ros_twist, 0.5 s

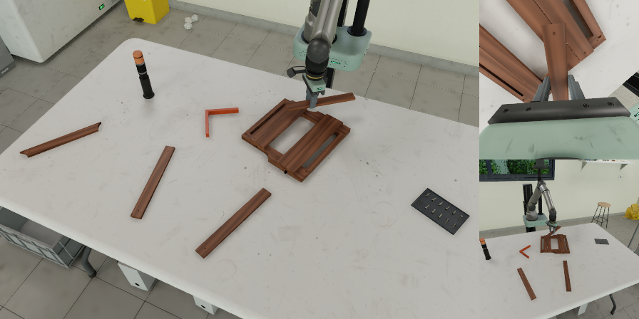R 540 118 847, 0 0 -100, -80 -60 0, 35. Base. Camera 1636 366 1849, -57 -29 -77, -42 91 -3

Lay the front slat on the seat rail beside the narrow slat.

twist: {linear: {x: 0.000, y: 0.000, z: 0.000}, angular: {x: 0.00, y: 0.00, z: 0.00}}
gripper: {position: 0.022}
cmd_vel: {linear: {x: 0.000, y: -0.271}, angular: {z: -0.002}}
